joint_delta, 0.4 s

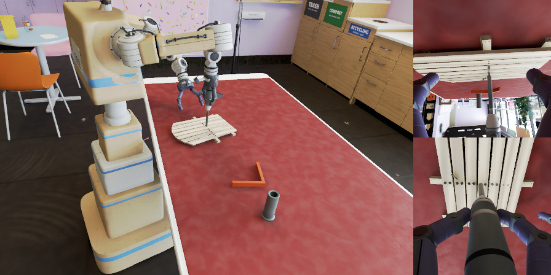R joints 101 23 -107 98 -73 6 75, 404 -180 167, 3 4 -100, 0 100 4, 25, tips 0 -19 145, 0 23 146. L joints 78 15 -117 80 -17 13 -25, 394 -27 74, -3 -71 -70, 100 -5 1, 109, tips 0 63 146, 0 -62 147. Torso joints 525. Base. Camera -248 -1185 758, 45 70 -56, 86 -51 6

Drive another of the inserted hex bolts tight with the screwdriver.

R485498495494509486495485t500525488i500462481 L500499500498500501500499t500500500i500500500 B500500500
